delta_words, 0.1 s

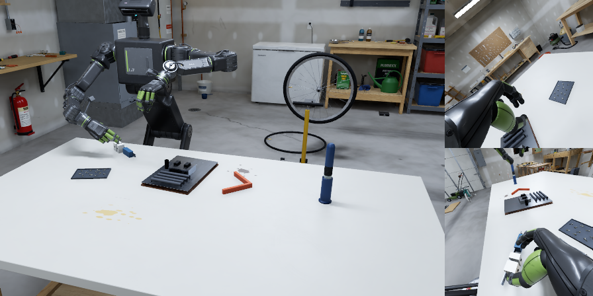R -523 637 1786, 49 71 51, 67 7 -74, 62, tips 15 8 124, 24 85 125, 6 86 126, -10 41 66, -21 39 59. L -336 455 1644, -18 94 -29, 49 34 80, 22, tips 15 -28 124, 24 -65 125, 6 -65 125, -10 -40 66, -21 -39 59. Base. Camera 1476, 0 36 93, 100 0 0

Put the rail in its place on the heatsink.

R down 4 open 1t500500500i500500500m500500500r500500500l500500500 L right 0 close 1t500500500i500500500m500500500r500500500l500500500 B500500500
